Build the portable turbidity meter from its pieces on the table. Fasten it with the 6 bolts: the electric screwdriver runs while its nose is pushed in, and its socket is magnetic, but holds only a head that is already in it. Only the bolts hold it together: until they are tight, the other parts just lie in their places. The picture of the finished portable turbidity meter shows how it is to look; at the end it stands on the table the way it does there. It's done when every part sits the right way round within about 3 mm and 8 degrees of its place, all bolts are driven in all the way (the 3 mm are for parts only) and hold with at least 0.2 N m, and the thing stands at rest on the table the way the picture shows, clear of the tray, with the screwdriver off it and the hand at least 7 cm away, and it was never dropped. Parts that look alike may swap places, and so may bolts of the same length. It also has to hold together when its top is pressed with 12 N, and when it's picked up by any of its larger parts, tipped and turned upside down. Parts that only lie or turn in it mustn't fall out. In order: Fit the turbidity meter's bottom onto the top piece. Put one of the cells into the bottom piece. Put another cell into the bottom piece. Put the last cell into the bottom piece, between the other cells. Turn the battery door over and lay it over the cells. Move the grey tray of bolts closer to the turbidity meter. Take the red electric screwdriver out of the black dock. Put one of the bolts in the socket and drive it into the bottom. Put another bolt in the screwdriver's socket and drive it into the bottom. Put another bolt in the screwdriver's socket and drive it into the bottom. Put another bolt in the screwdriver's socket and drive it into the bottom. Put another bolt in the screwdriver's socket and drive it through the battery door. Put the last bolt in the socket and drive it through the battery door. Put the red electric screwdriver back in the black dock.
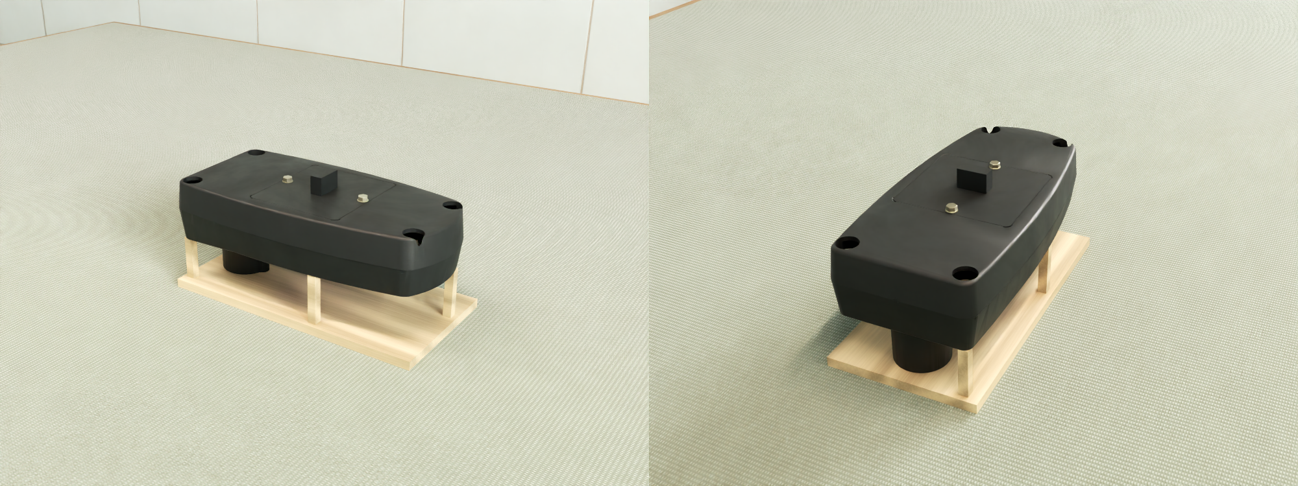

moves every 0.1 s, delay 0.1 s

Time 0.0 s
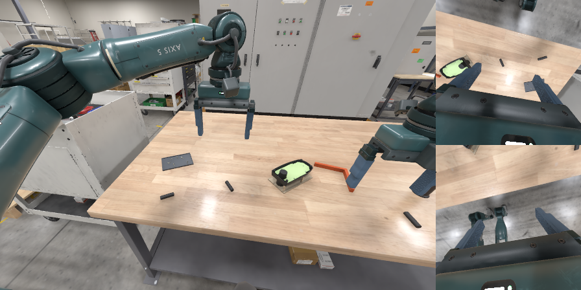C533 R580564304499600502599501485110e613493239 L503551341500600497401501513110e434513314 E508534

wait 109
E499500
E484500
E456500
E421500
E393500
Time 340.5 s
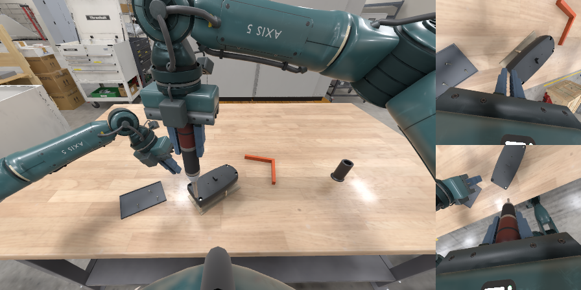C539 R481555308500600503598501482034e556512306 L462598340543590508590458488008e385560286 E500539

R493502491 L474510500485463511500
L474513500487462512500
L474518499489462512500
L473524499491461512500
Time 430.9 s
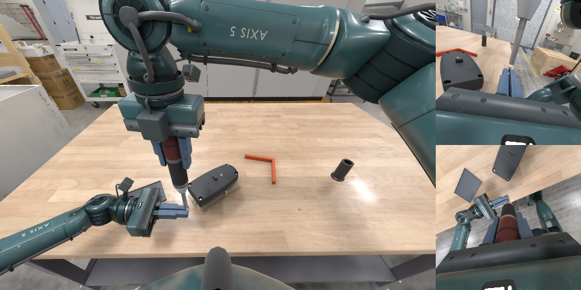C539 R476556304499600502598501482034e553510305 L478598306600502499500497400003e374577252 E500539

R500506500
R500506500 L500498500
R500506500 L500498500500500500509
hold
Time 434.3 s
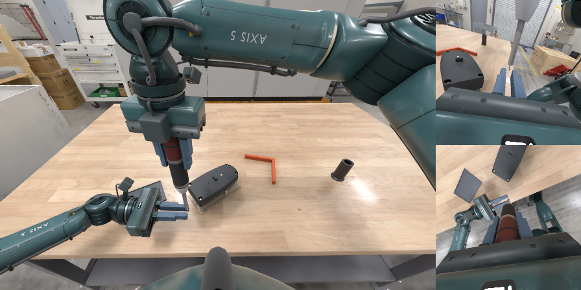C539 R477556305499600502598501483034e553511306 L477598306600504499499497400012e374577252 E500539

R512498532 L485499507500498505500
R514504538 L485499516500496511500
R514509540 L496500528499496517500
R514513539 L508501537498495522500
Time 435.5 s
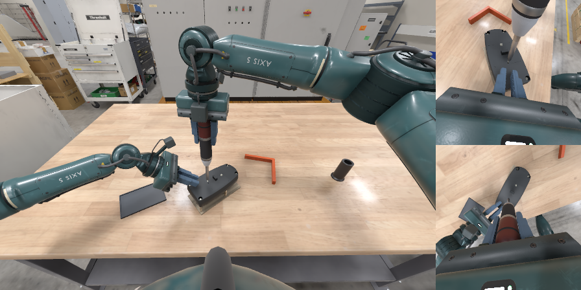C539 R488567334499600503598501482034e560520308 L481603335578561512517498401012e381565279 E500539

L501508499
L500507500
L500504500
hold
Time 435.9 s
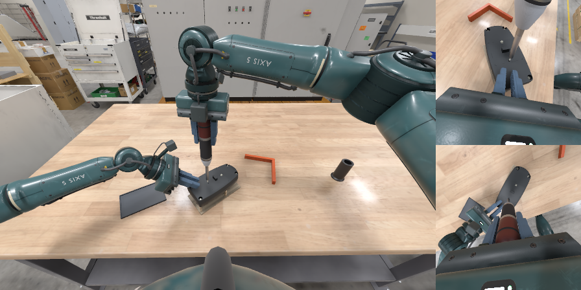C539 R488567334499600503598501482034e560520309 L481605335578561513517499402012e382566280 E500539

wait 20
R501501501
R501502502
R501503501
R501503501
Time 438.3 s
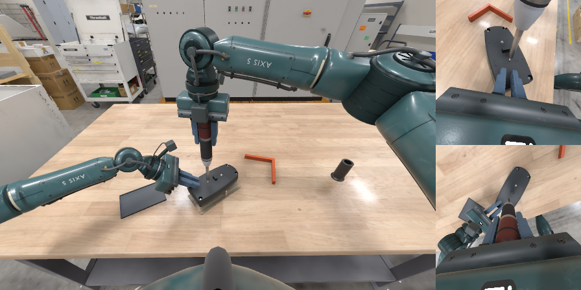C539 R488567334499600503598501482034e560520309 L481605335579561513517499402012e382566279 E500539

R501503500
R500503500
R500502500
hold
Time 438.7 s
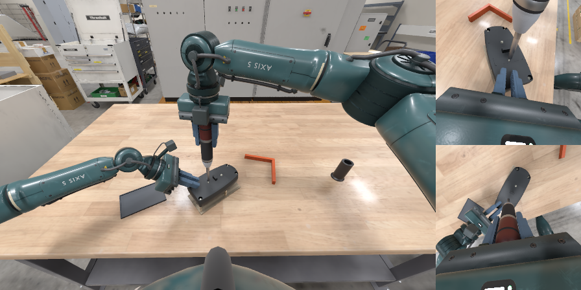C539 R489568334499600503598501483034e560521309 L481605335578561513517499402012e382566279 E500539

R500502500
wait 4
R500504500
R500505501
hold
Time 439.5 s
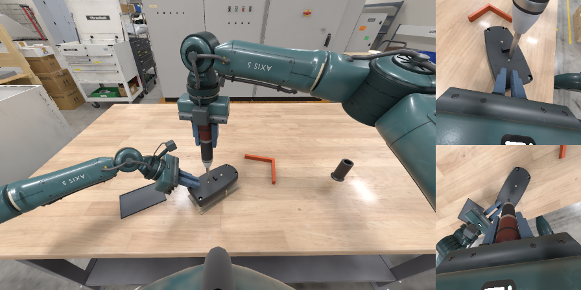C539 R489569334499600503598501483034e561521309 L481605335578561513518499402012e382566280 E500539

R500504502
R499504502
R499504500
hold
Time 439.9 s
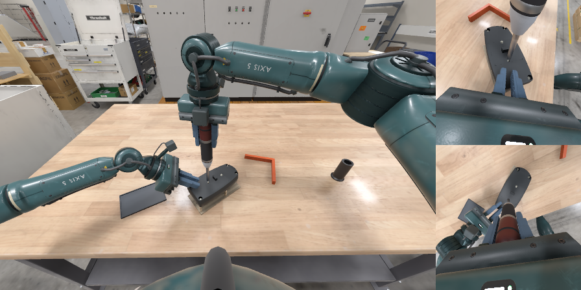C539 R488569335499600503598502482034e560522309 L481605335578561513518499402012e382566280 E500539

R500503498
hold
R501503499
R502504499
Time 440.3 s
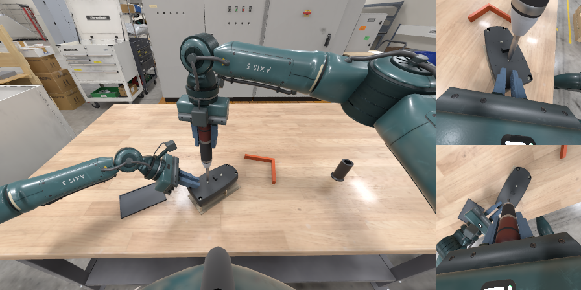C539 R488569334499600504598502482034e560521309 L481605335578561513517499402012e382566280 E500539

R502504500
R502504501
R501504501
R500504501
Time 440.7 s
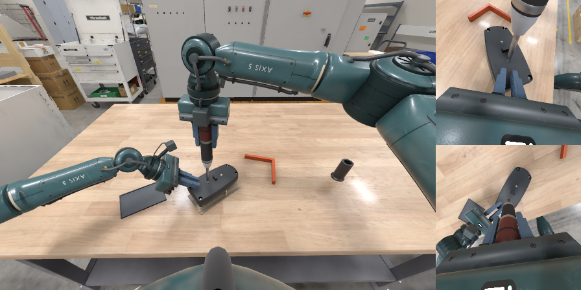C539 R489569335498600504598502483034e561521309 L481605335578561513517499402012e382566280 E500539

R499504501
R499503500
R500503499
hold
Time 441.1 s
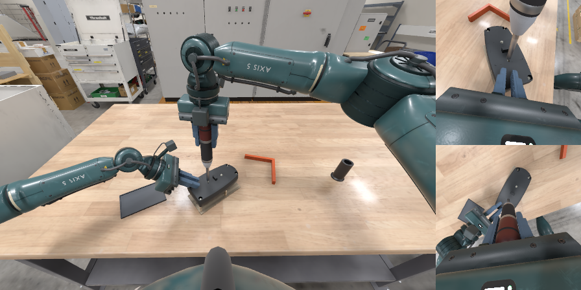C539 R488569335499600503598502482034e560521309 L481605335578561513517499402012e382566280 E500539

hold
hold
hold
hold
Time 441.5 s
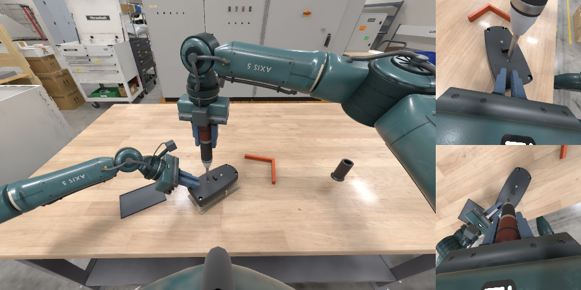C539 R488569335499600504598502483034e560521309 L481605335578561513517499402012e382566280 E500539

hold
R500504500
R501505501498500499500
hold
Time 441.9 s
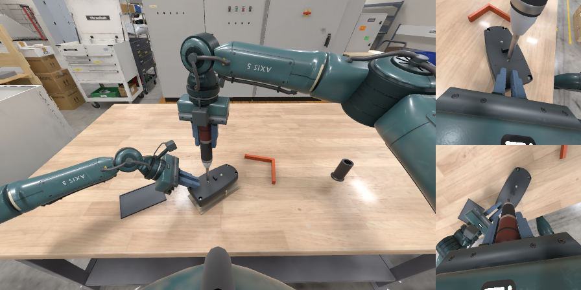C539 R488569335499600504598502482034e560521309 L481605335578561513517499402012e382566280 E500539

R500504500
R499504499
R499504498
R499504497
